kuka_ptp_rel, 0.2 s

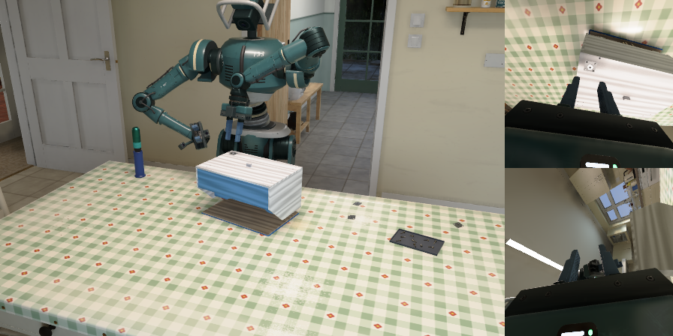R joints 37 50 -119 119 -101 -95 43, 302 -142 229, 85 31 44, 31 37 -87, 36. L joints 116 21 -121 124 -96 58 -94, 376 45 248, 25 -7 -97, 28 96 0, 34. Torso joints 458. Base. Camera 1878 646 757, -88 -31 -36, -33 94 0

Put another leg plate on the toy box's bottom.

L: PTP_REL {A1 0.00, A2 0.05, A3 -0.02, A4 0.03, A5 -0.02, A6 -0.02, A7 -0.02}
SET_base({forward 0.0, left 9.5, turn_left 0.00})
